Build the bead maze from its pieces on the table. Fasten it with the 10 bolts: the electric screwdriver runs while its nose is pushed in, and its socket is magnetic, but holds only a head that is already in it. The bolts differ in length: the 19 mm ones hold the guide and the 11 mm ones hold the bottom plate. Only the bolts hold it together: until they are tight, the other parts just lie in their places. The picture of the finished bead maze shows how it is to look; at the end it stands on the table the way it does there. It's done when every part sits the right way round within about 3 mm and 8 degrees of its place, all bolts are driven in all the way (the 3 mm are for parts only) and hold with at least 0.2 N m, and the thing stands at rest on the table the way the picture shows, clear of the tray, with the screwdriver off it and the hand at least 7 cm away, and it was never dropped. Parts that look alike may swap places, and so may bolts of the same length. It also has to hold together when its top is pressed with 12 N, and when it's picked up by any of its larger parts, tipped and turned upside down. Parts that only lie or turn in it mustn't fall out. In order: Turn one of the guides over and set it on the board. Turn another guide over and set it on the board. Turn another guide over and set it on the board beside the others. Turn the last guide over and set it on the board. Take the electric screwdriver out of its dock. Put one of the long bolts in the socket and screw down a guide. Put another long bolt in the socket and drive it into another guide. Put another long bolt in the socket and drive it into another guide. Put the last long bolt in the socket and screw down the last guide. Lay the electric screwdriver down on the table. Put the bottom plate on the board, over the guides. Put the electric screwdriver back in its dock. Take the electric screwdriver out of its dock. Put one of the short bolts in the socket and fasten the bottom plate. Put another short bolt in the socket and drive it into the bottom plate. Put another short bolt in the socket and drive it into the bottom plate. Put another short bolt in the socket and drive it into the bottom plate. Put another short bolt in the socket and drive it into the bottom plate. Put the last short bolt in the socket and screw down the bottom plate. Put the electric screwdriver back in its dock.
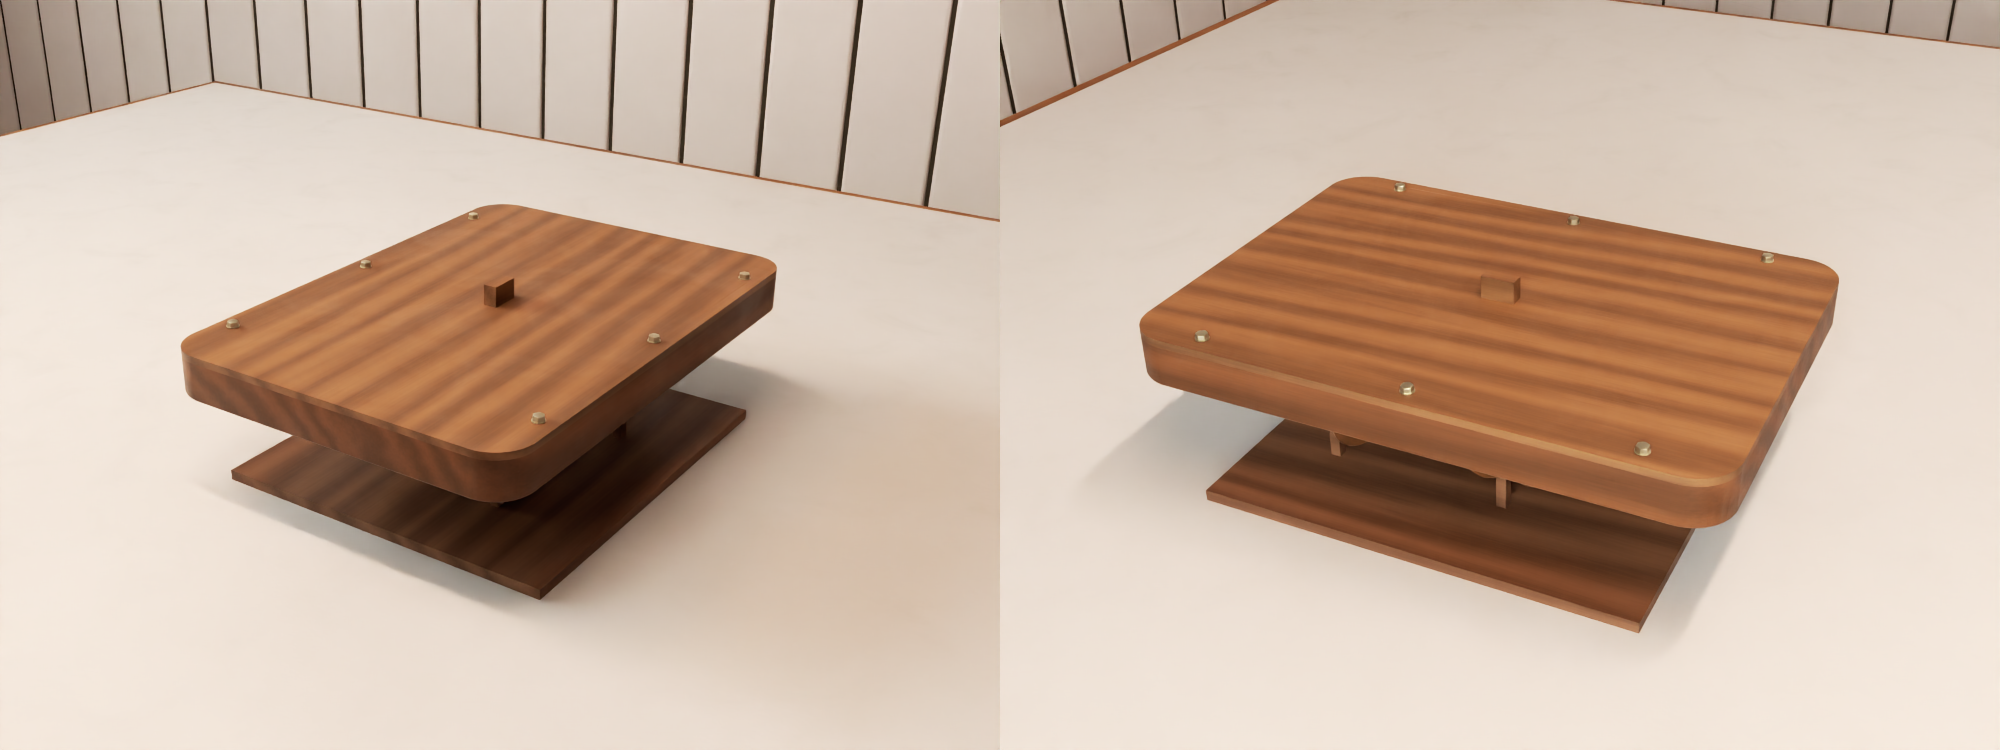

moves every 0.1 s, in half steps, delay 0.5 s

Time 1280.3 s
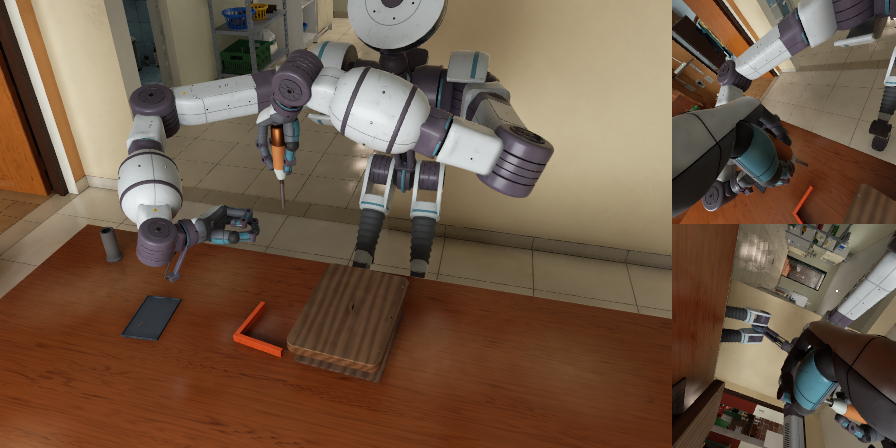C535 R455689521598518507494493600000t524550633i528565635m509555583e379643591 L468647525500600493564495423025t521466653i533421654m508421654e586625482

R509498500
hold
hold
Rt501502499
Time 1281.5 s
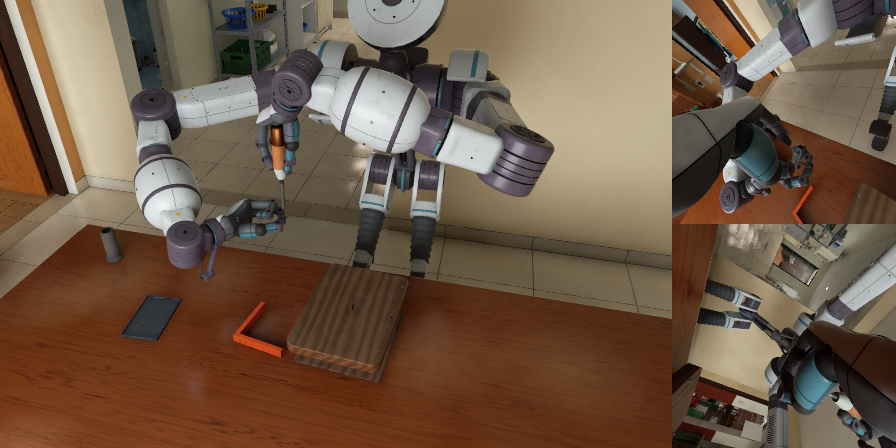C535 R469685524600504506494490599000t524550633i528565635m509555583e379645590 L468647525500600493564495423025t521466653i533421654m508421654e586625482

hold
hold
hold
L501506497
L500514496
L501516497
L502510499
L503504501
L501500502
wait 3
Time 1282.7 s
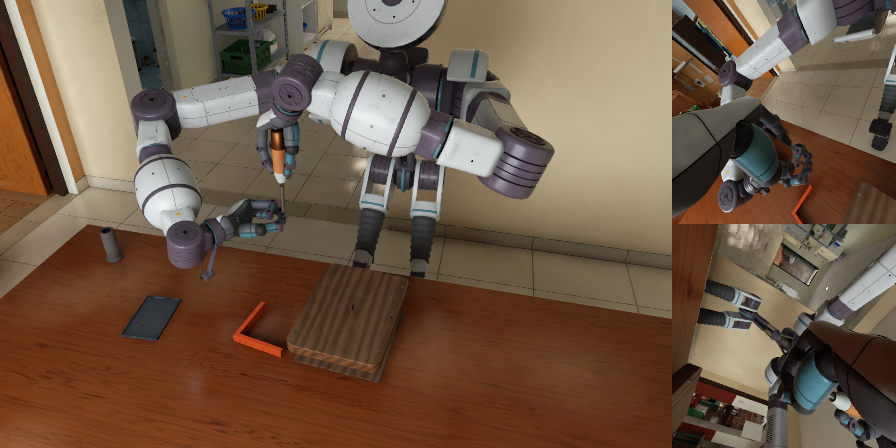C535 R469685524600504506494490599000t524550633i528565635m509555583e379645590 L468650524500600493564495423025t521466653i533421654m508421654e586626482

L500502500t501476493
L500506500
L500510500
L500510500
L500510500
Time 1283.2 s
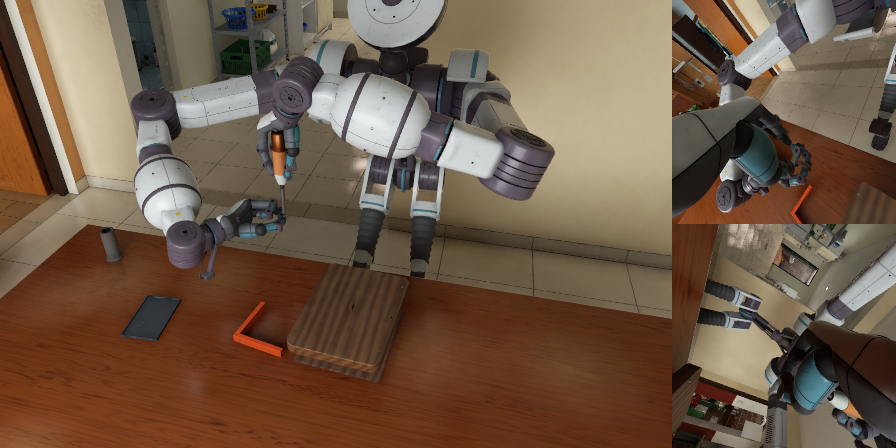C535 R469685524600504506494490599000t524550633i528565635m509555583e379645590 L468651524500600493564495424025t521466653i533421654m508421654e586627482

L500510500
L500510500
L500508500
Lt502476492
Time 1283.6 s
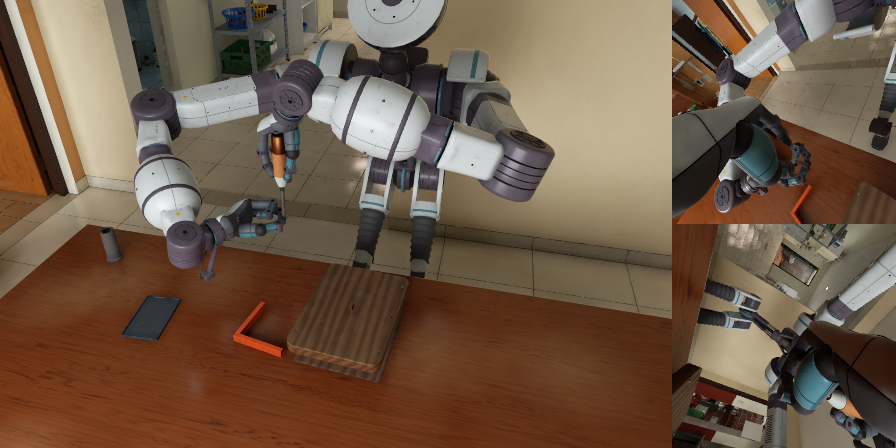C535 R469685524600504506494490599000t524550633i528565635m509555583e379645590 L468652524500600493564495423025t521466653i533421654m508421654e587628482

L501506502
L501508502
Lt503476493
Rt499502499
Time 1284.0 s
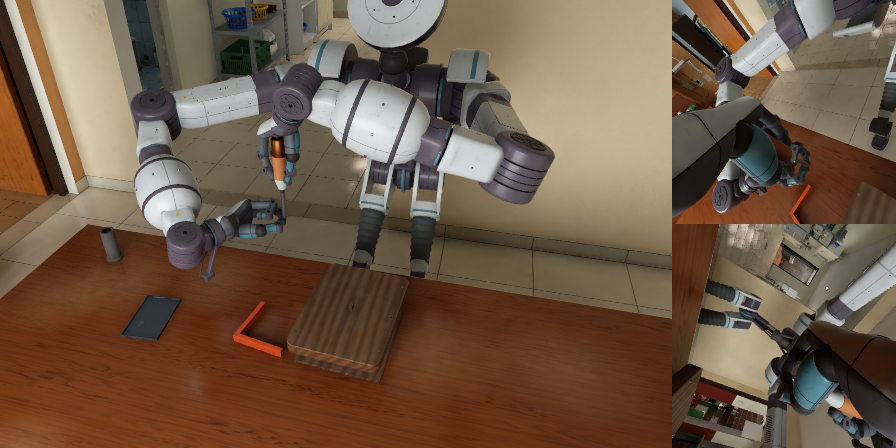C535 R469685524600504506494490599000t525549633i528566635m509555583e379646590 L468654524500600493564495423025t520466653i533422654m508421654e587629482

L501506497
L502508499
L500508500
L500508500
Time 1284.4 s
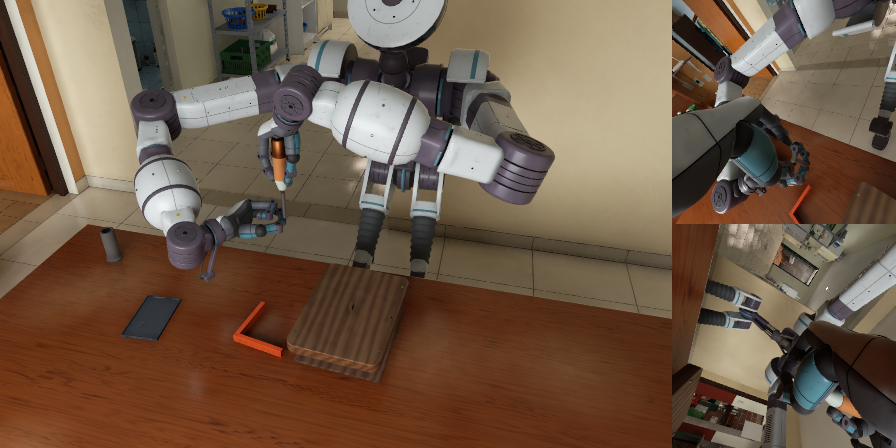C535 R469685524600504506494490599000t525550633i528566635m509555583e379646590 L468655524500600493564495423024t520466652i533422654m508421654e587629482

hold
L500508500
L500508500
hold
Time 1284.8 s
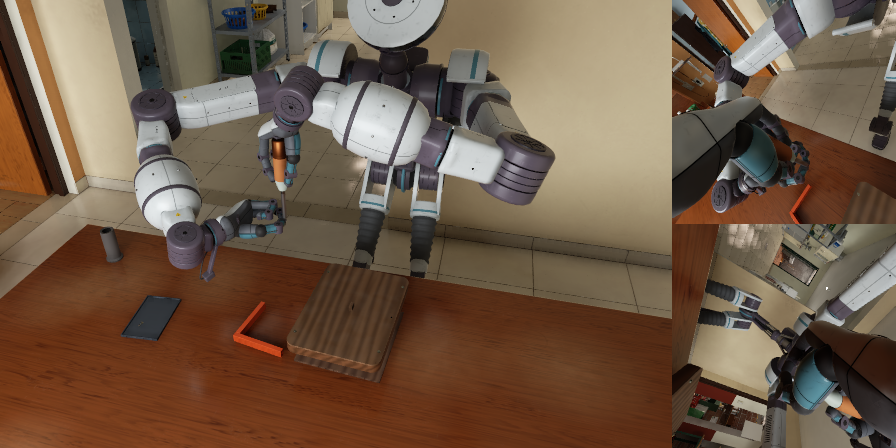C535 R469685524600504506494490599000t526550633i528566635m509555583e379646590 L468655524500600493564495423024t521466652i533422654m508421654e587629482

L500508500
hold
L500508500
hold
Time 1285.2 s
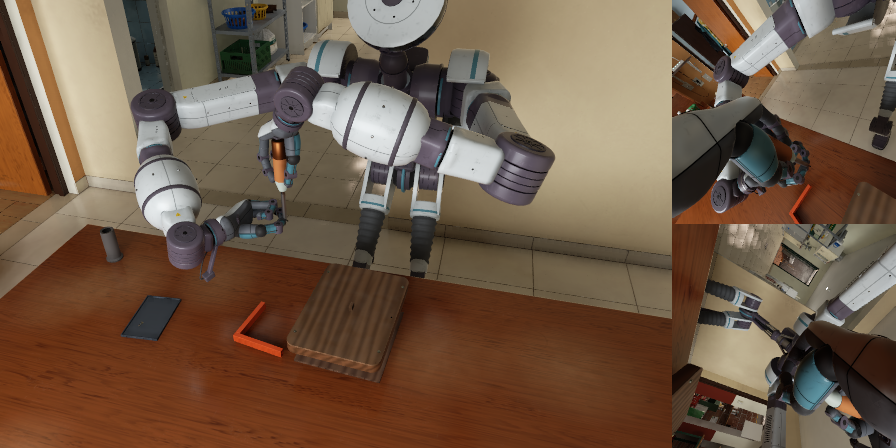C535 R469685524600504506494490599000t525549633i528567635m509555583e379646590 L468655524500600493564495424024t521466652i533422654m508421654e587630482

hold
hold
L500506500
L500500500
L500492500
L500488500
L500490500
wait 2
L501504502
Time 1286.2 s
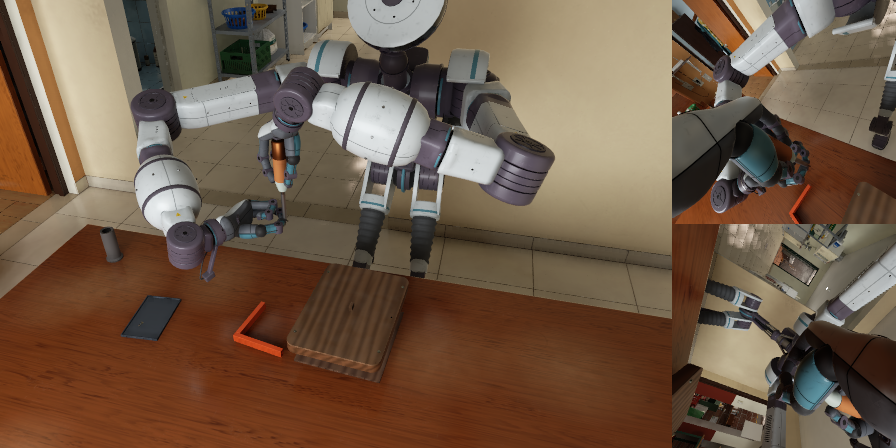C535 R469685524600504506494490599000t525549633i528567635m509555583e379646590 L468655524500600493564495424024t521466652i533422654m508421654e587629482

L501508502
Rt500503499 L500510500
L500510500
hold
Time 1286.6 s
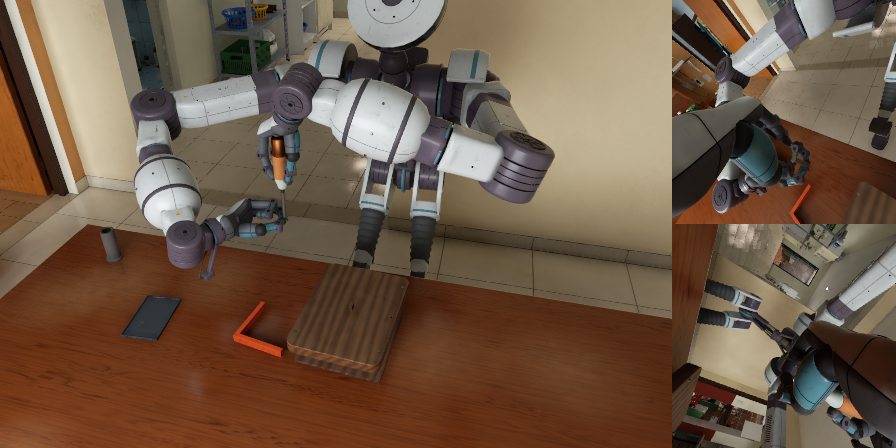C535 R469684524600504506494490599000t524549633i527567636m509555583e379645590 L468654524500600493564494423025t521466653i533422654m508421654e587629482

hold
L502500499
L502496499
L500490500
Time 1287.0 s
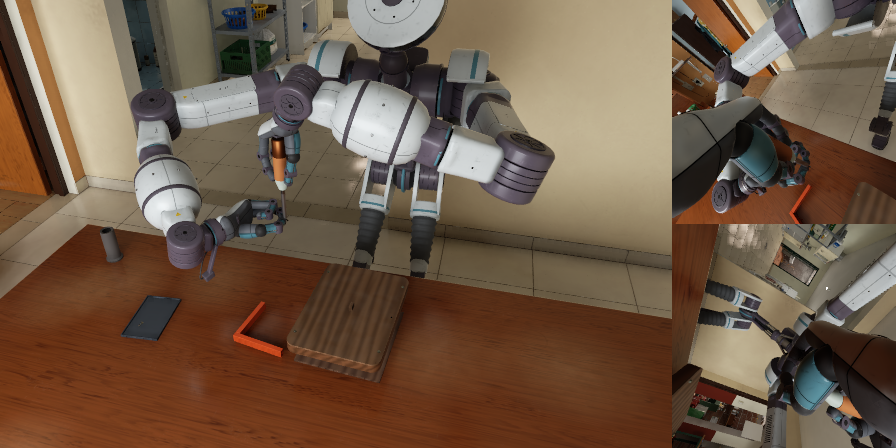C535 R469685524600504506494490599000t525549633i527567636m509555583e379646590 L468655524500600493564495423025t521466652i533422654m508421654e587629482

L500486500
L500476500
L500472500
L501474502
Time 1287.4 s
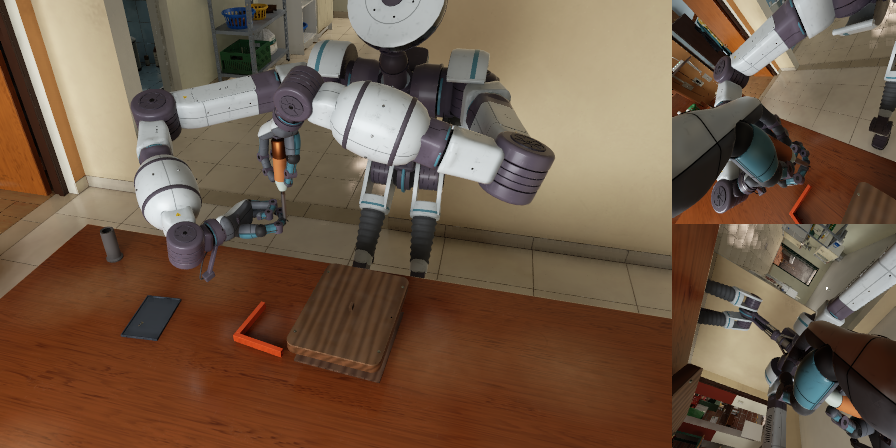C535 R469685524600504506494490599000t525549633i527567636m509555583e379646590 L468655524500600493564495423024t521466652i533422654m508421654e587629482

L501482502
L500488500
Rt501503499
hold
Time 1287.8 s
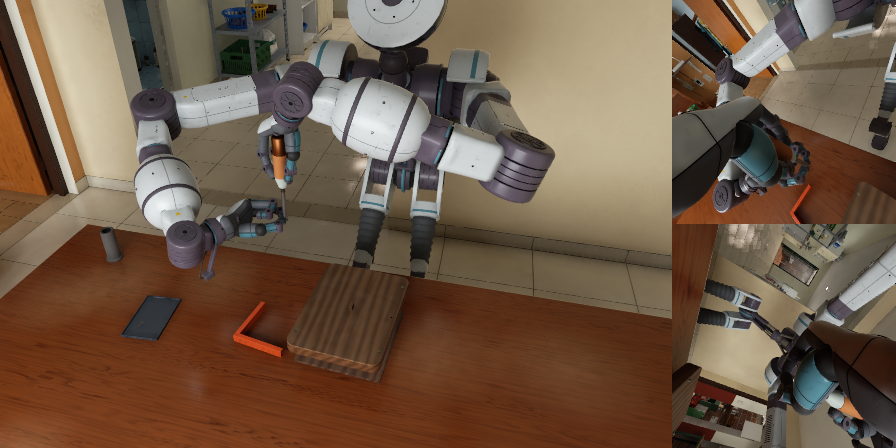C535 R469684524600504506494490599000t524549633i527567636m509555583e379645590 L468652524500600493564495424025t521466653i533422654m508421654e587628482

hold
hold
L500502500
L499508498
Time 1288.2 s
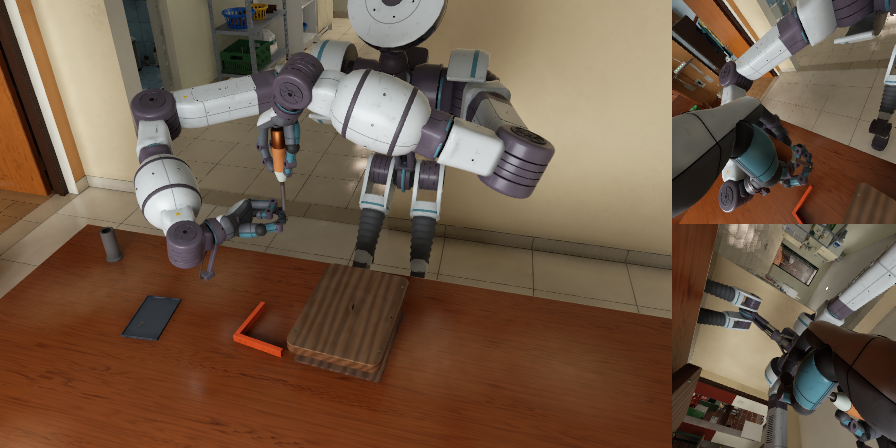C535 R469685524600504506494490599000t524549633i527567636m509555583e379645590 L468649524500600493564495423025t521466653i533422654m508421654e586626482

L501510497
L501510497
hold
hold
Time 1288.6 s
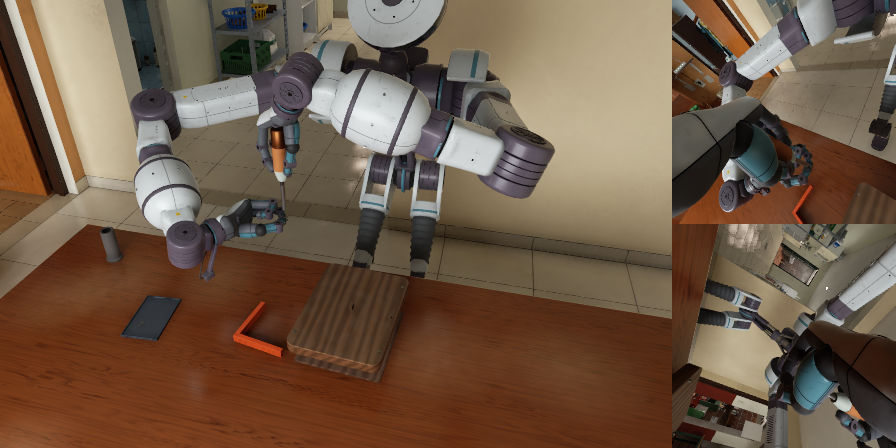C535 R469685524600504506494490599000t525549633i527567636m509555583e379645590 L468649524500600493564495423025t521466653i533422654m508421654e586626482

hold
hold
hold
L500500500
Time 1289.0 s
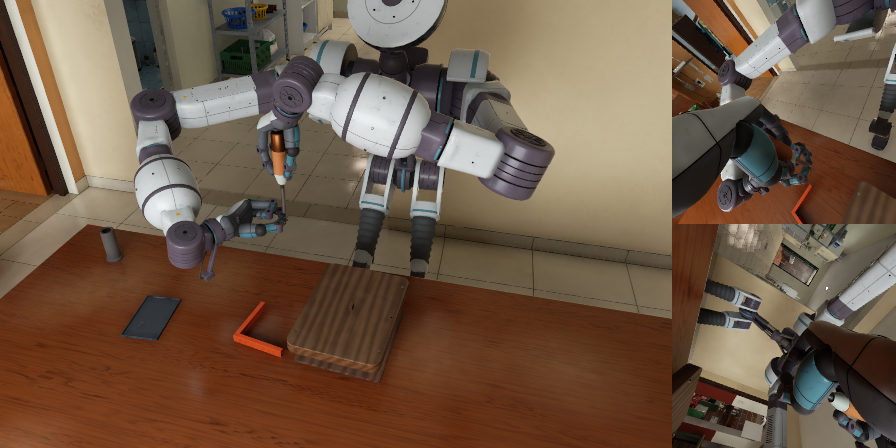C535 R469685524600504506494490599000t525549633i527567636m509555583e379645590 L468651523500600493564495424025t521466653i533422654m508421654e587627482

L500506500
L501510502
L501510502
L500510500
L500510500
L500510500
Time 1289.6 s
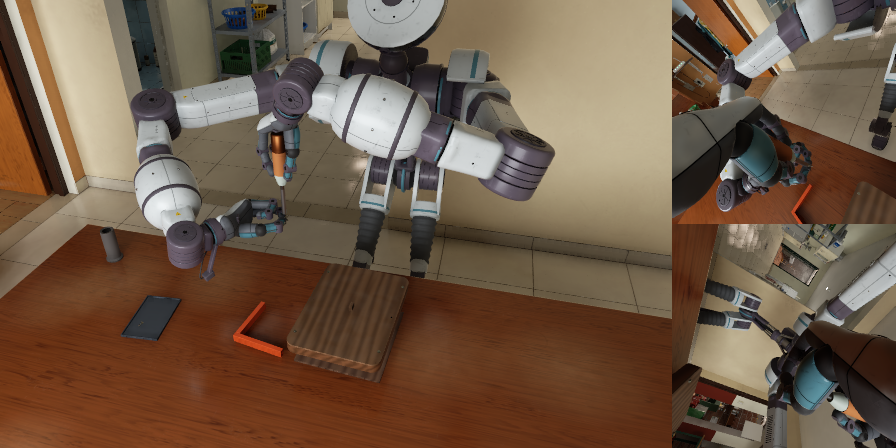C535 R469685524600504506494490599000t525549633i527567636m509555583e379645590 L468651523500600493564495423025t521466653i533422654m508421654e587627482

L500510500i499511497
L500510500
hold
Lm500511496
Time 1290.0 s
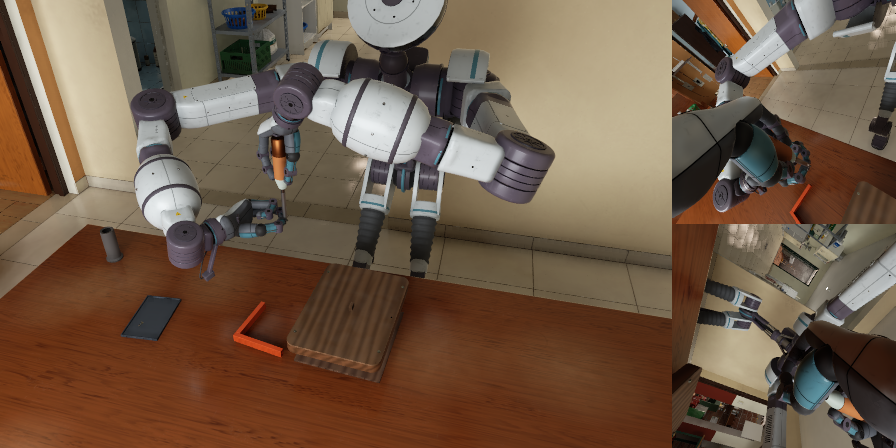C535 R469685524600504506494490599000t525549634i528567635m509555583e379645590 L468654524500600493564495423025t521466653i533422654m508421654e587629482

L500506500
L500508500
hold
L500508500t503475493
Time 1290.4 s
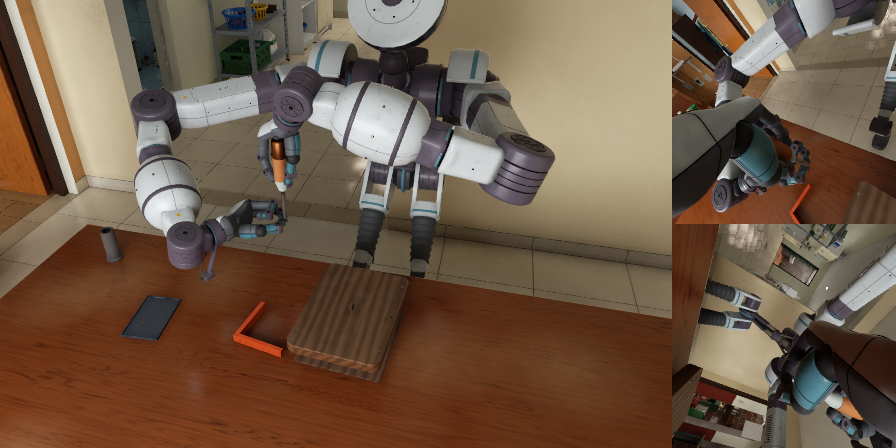C535 R469685524600504506494490599000t525549633i527567635m509555583e379646590 L468655524500600493564495423024t521466652i534422654m508421654e587629482

L500508500
hold
L501508502
L501510502
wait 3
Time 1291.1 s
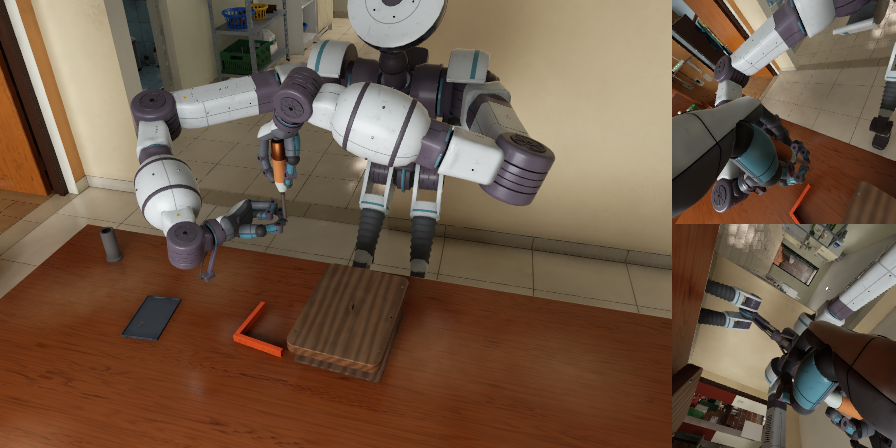C535 R469685524600504506494490599000t525549633i527567636m509555583e379646590 L468655524500600493564495424024t521466653i534422654m509421654e587630482

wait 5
Li498511496e497514499
L502502499
L500494500
L500488500
L501490502
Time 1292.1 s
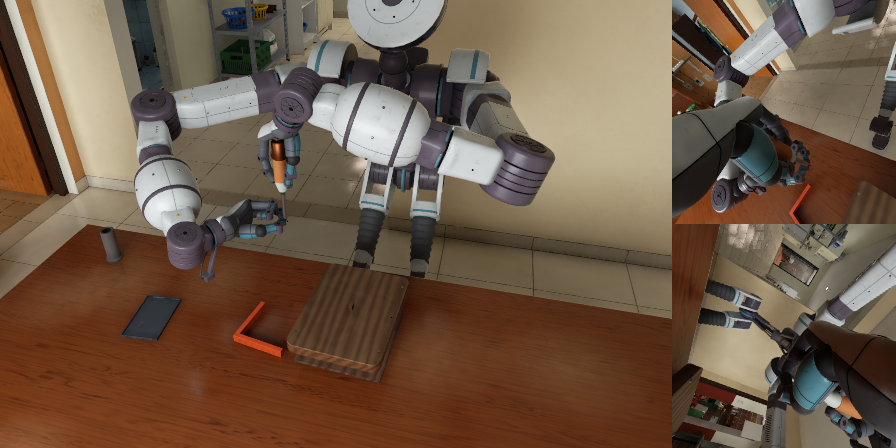C535 R469685524600504506494490599000t525549633i527567636m509555583e379646590 L468656524500600493564495424024t521466653i534422654m509421654e587630482

hold
L500498500
L500504500
L500508500
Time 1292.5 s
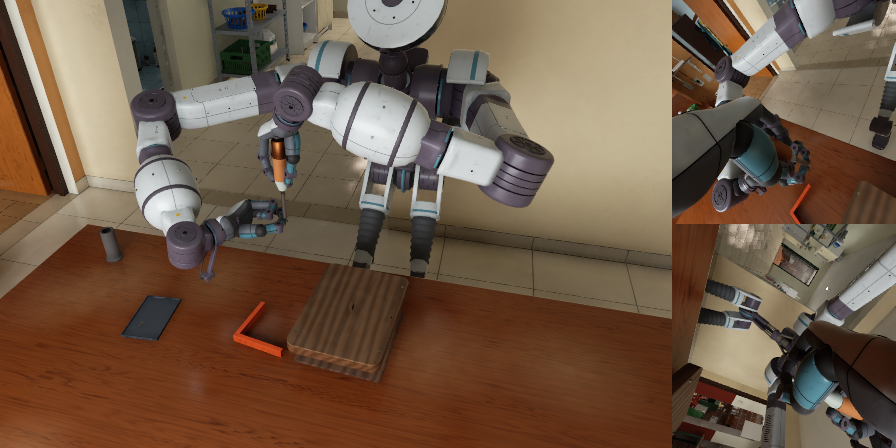C535 R469685524600504506494490599000t525549633i527567636m509555583e379646590 L468654524500600493564495424024t521466653i534422654m509421654e587630482

Ri500497499 L500510500
L500510500
hold
Rt500503498
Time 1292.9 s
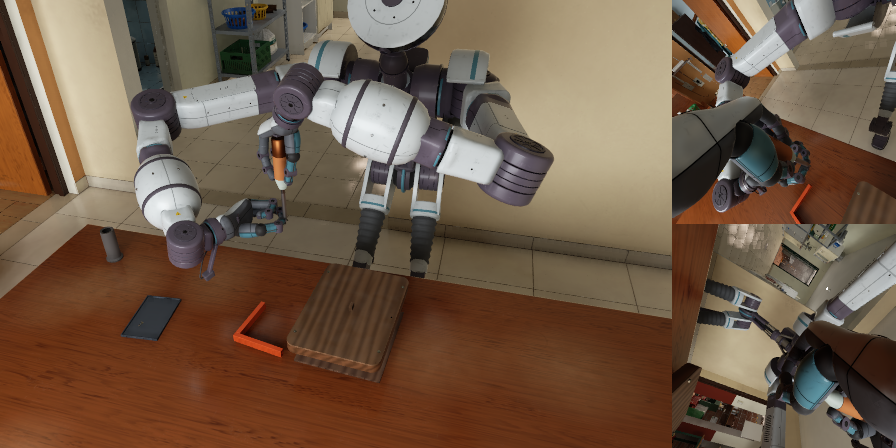C535 R469684524600504506494490599000t525549633i527567636m509555583e379646590 L468654524500600493564495424024t521466653i534422654m509421654e587630482

L500502500
L500498500
L500492500
L501486502
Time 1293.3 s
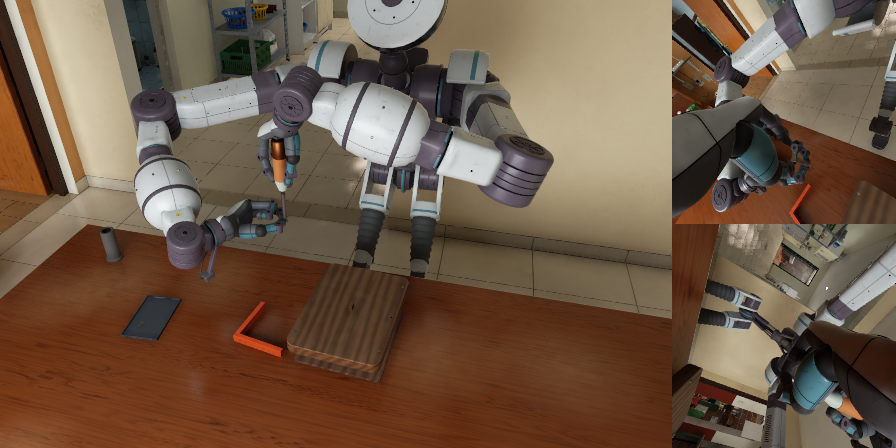C535 R469685524600504506494490599000t525549634i527567636m509555583e379646590 L468655524500600493564494424024t521466653i534422654m509421654e587631482

L501478502
L500472500
L500474500t503475492
L500480500
hold
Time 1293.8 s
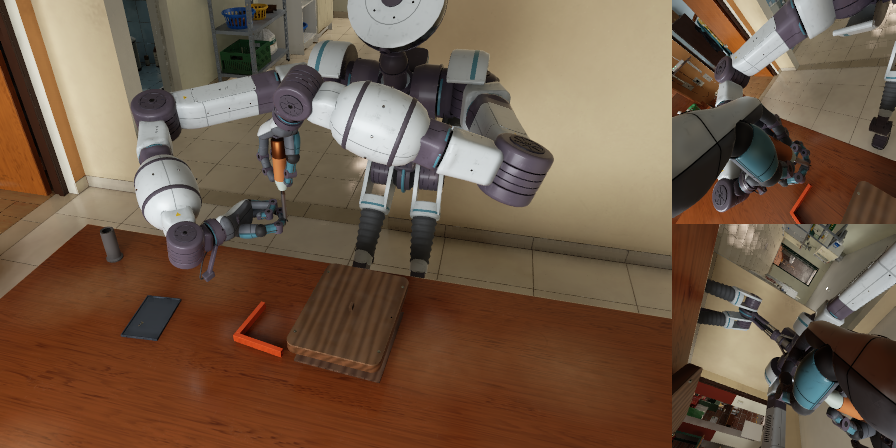C535 R469685524600504506494490599000t526549633i527567636m509555583e379646590 L468654523500600493564494424024t521466653i534422654m509421654e587630482

hold
hold
hold
hold
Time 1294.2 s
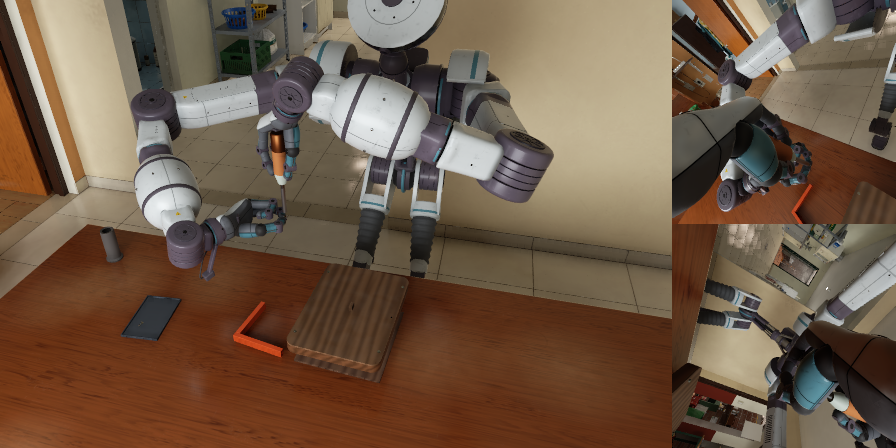C535 R469684524600504506494490599000t525550633i528566636m509555583e379646590 L468650524500600493564494423024t521466653i534422654m509421654e586628482

L501492502
L500486500
L500480500
L500478500
L500484500
L500492500
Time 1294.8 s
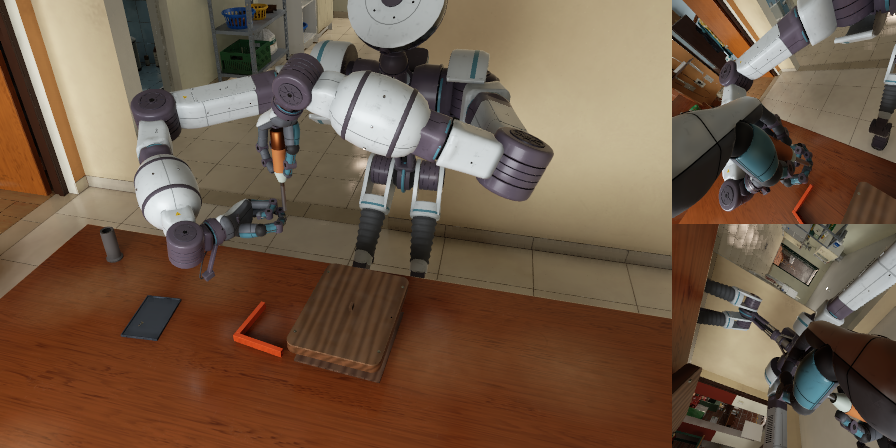C535 R469685524600504506494490599000t525550633i528566636m509555583e379646590 L468649523500600493564495423024t522466653i534421654m509421654e586627482

hold
hold
hold
hold
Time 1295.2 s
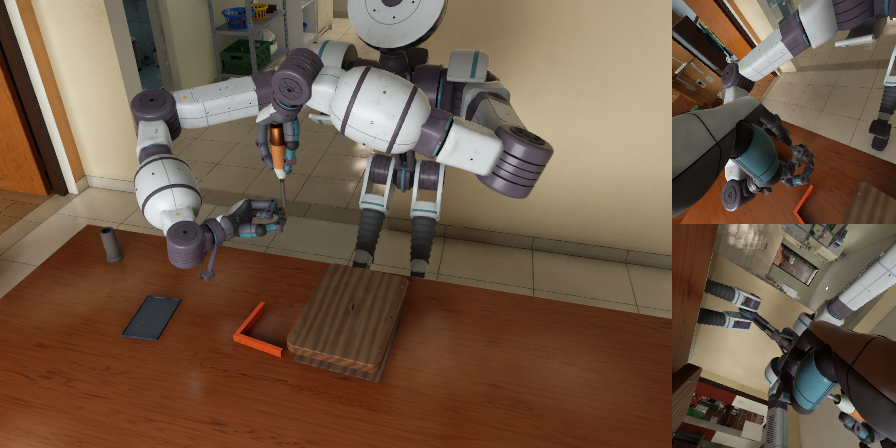C535 R469685524600504506494490599000t525550633i528566636m509555583e379646590 L468646523500600493564495424024t522466653i534421654m509421654e585626482

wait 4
Rt500502499 L500500500
L500506500t502476492
L498514501
L498520501
L497520499
L497514499
Ri501497498 L500508500
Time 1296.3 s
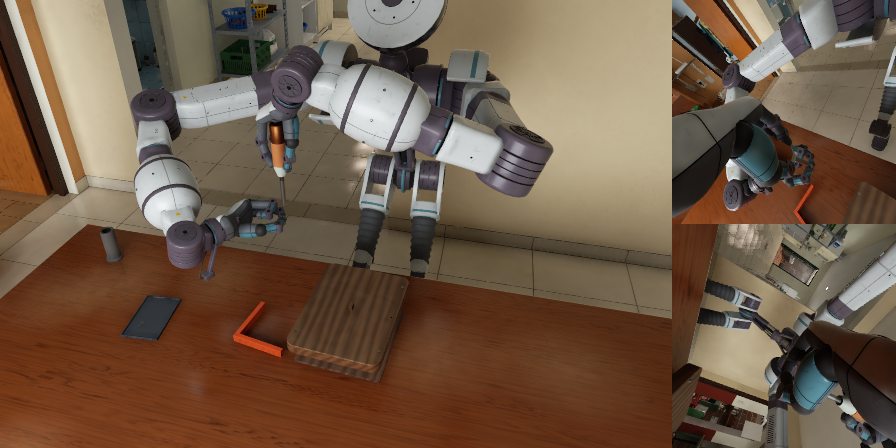C535 R469685524600504506494490599000t525550633i528566636m509555583e379646590 L468645523500600493564495423024t522466653i534421654m509421654e585625482

hold
hold
hold
Ri500498499
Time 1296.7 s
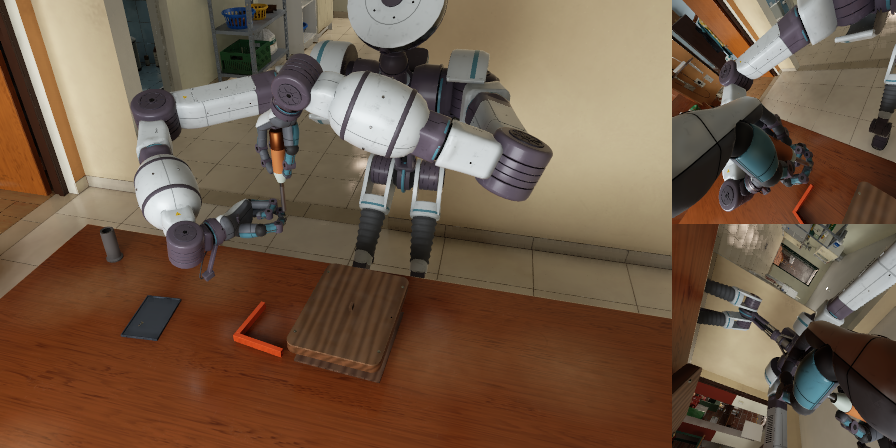C535 R469685524600504506494490599000t525550633i528566636m509555583e379646590 L468650523500600493564494423024t522466652i534421654m509421654e585627482

hold
L500502500
L500508500
L500512500t501476493
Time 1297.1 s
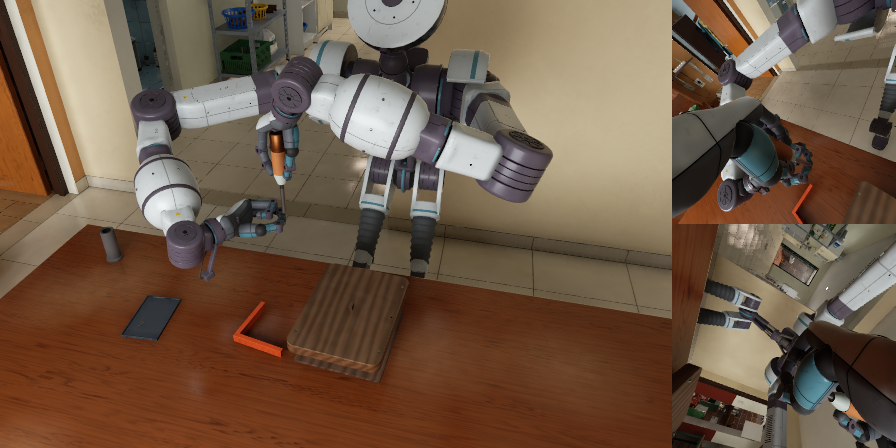C535 R469685524600504506494490599000t525550633i528566635m509555583e379646590 L468650523500600493564495423024t522466652i534421654m509421654e586628482

L500510500
L500510500
L501510502
L501510502
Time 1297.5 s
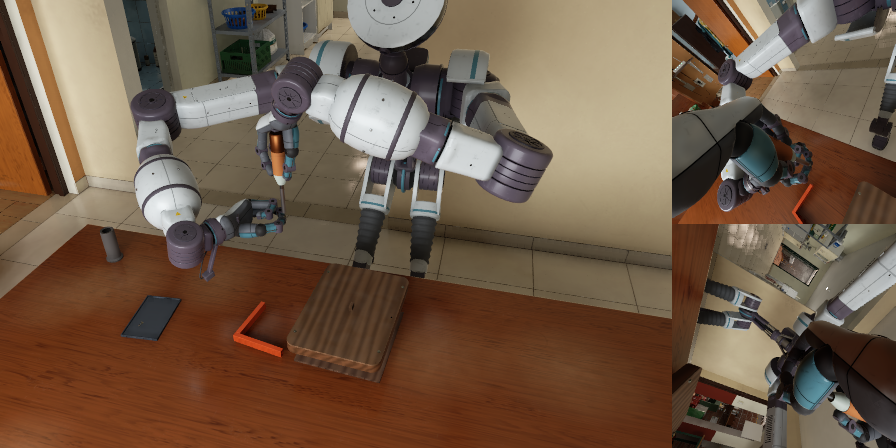C535 R469685524600504506494490599000t525550633i528566635m509555583e379646590 L468651523500600493564495423024t522466652i534421654m509421654e586628482

L500510500
L500510500
R502496499
hold
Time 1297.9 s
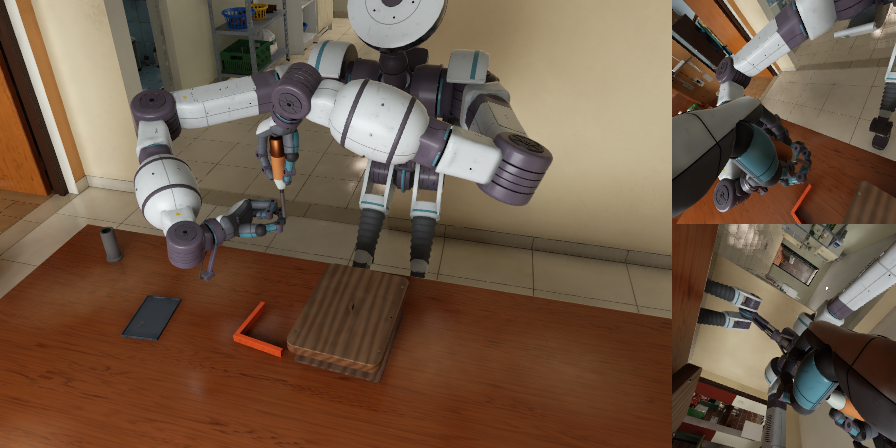C535 R469685524600504506494490599000t525550633i528566635m509555583e379646590 L468654523500600493564495423024t521466653i534422654m509421654e586630482

L501506502
L501508502i498510497
Rt498503499
L500508500t503475493
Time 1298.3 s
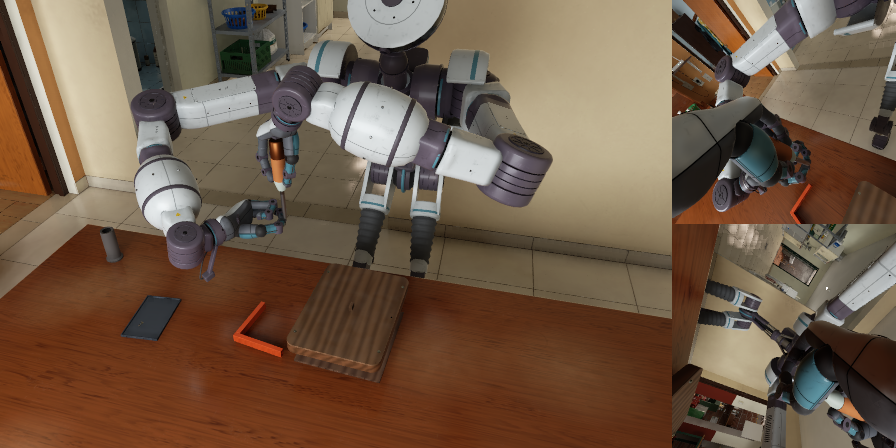C535 R469685524600504506494490599000t526549633i528566635m509555583e379646590 L468655523500600493564494424024t521466653i534422653m509421654e586630482

hold
L500508500
hold
L501508502i498511497
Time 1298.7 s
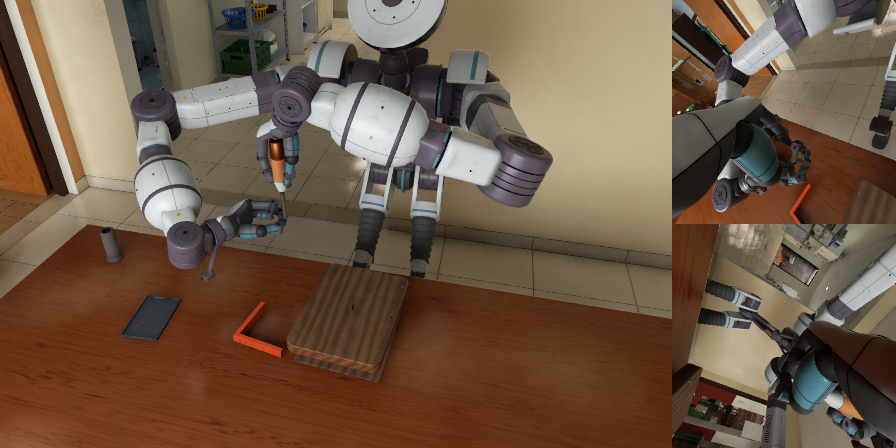C535 R469685524600504506494490599000t527549633i528566635m509555583e379646590 L468655523500600493564494424024t521466652i534422654m509421654e586630482

L501508502
hold
hold
hold
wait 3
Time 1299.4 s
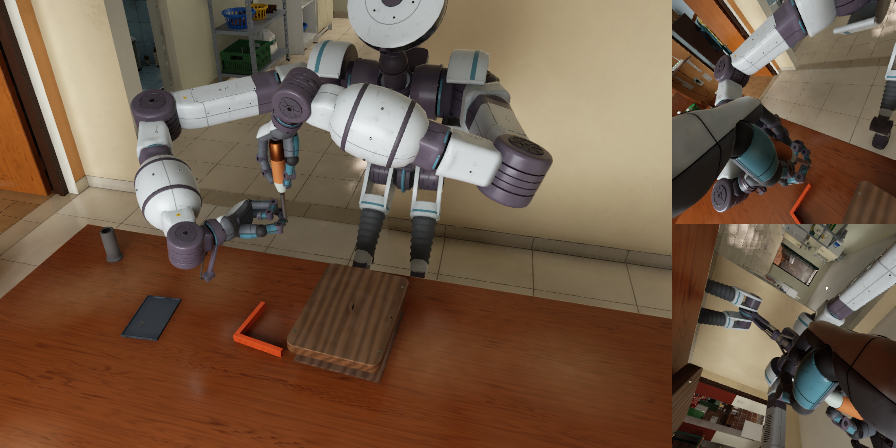C535 R469685524600504506494490599000t526549633i528567636m509555583e379646590 L468656523500600493564494424024t521466653i534422654m509421654e586631482

hold
Rt498502499 L500506500
L500500500
L501492502t502475492
L501490502
L503492501
Lm500512495
L500500500
L500506500
L500510500
L500510500
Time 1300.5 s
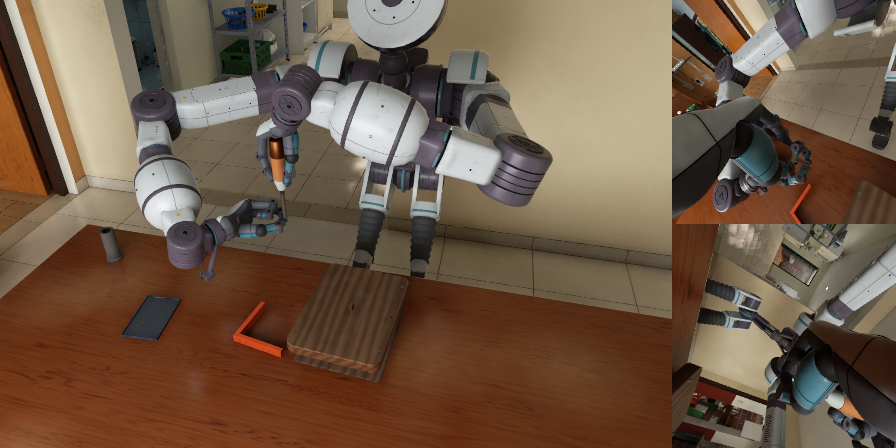C535 R469685524600504506494490599000t526549633i528567636m509555583e379646590 L468654523500600493564494424024t521466653i534421654m509421654e586630482

L500510500
hold
L500504500
L501500502
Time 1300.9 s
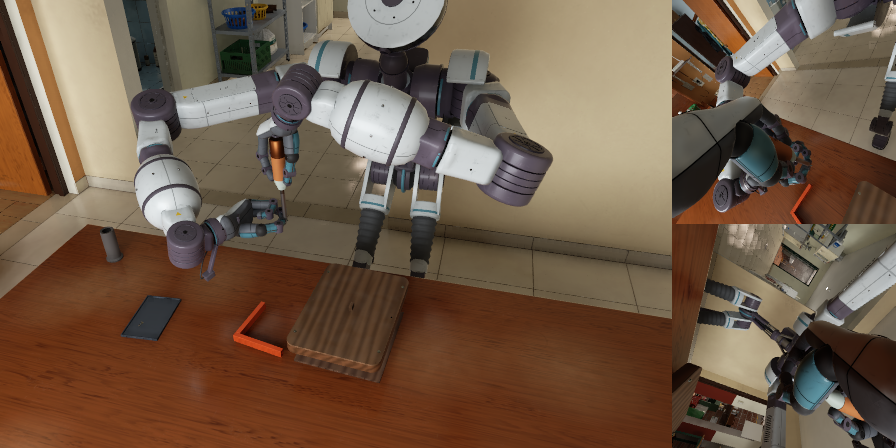C535 R469685524600504506494490599000t525549633i528567636m509555583e379646590 L468654523500600493564495424024t521466653i534421654m509421654e586630482

L501494502
L501490502
L500482500
L500476500
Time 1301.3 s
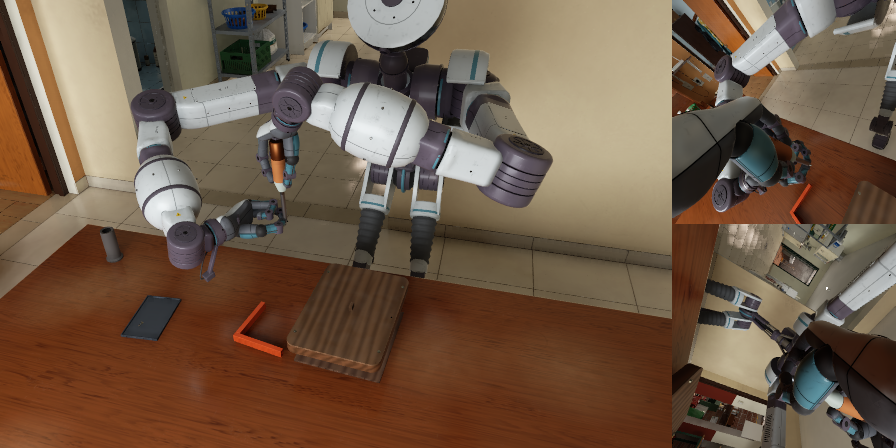C535 R469685524600504506494490599000t526549633i528567636m509555583e379646590 L468655523500600493564495424024t521466653i534422654m509421654e586631482

Rt500502499 L500470500
Rt500502499 L500472500
L501480502
L501490502
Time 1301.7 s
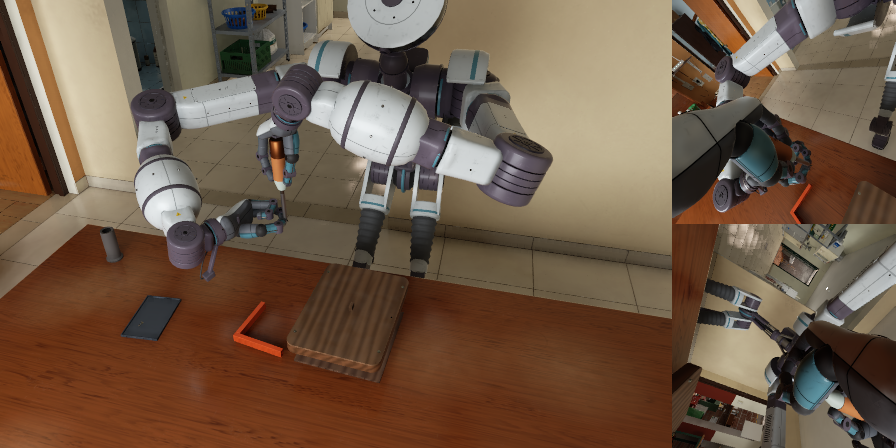C535 R469685524600504506494490599000t525549633i528567636m509555583e379646590 L468654523500600493564494424024t521466653i534421654m509421654e586630482

hold
hold
Lt503475492
hold
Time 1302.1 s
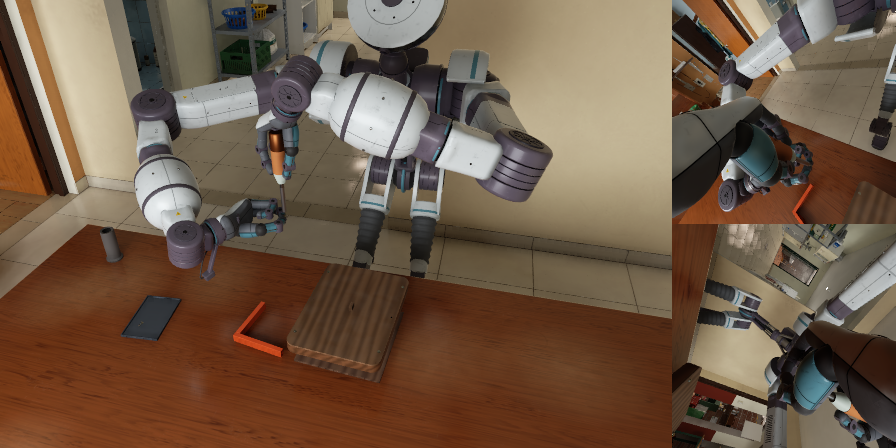C535 R469684524600504506494490599000t524550633i528566635m509555583e379646590 L468649523500600493564494423024t521466653i534421654m509421654e586627482

L497504499
L497510499
L499510498
hold
L500498500
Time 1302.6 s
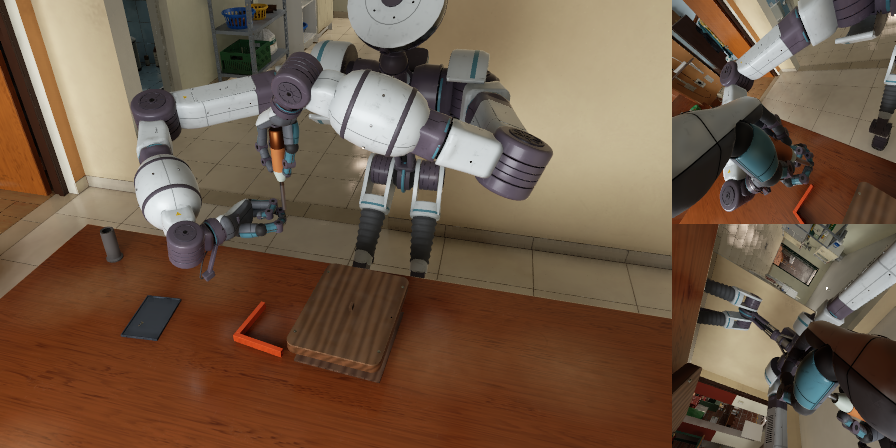C535 R469685524600504506494490599000t524550633i528566635m509555583e379646590 L468648523500600493564495423024t522466653i534421654m509421654e585627482

Lt502476492
hold
L500500500
L500506500
